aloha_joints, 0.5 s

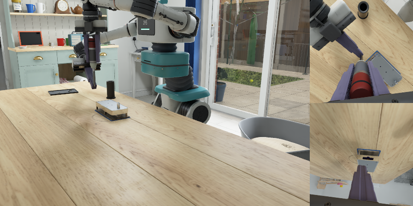R joints 72 32 -88 99 -74 37 -40, 446 87 857, 0 82 -58, -100 0 1, 0. L joints 104 29 -87 97 -77 98 -51, 446 102 975, 0 0 -100, -86 51 0, 31. Torso joints 295. Base. Camera 763 1348 1112, -43 -87 -26, -90 44 0
[1.815, 0.500, -1.522, 1.691, -1.342, 1.708, -0.898, 0.25, 1.265, 0.561, -1.534, 1.724, -1.298, 0.649, -0.690, 0.00, 0.295, 0.000, 0.000, 0.000]

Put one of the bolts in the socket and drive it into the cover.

[1.815, 0.502, -1.521, 1.693, -1.341, 1.707, -0.898, 0.00, 1.265, 0.563, -1.534, 1.726, -1.298, 0.646, -0.690, 0.00, 0.295, 0.000, 0.000, 0.000]
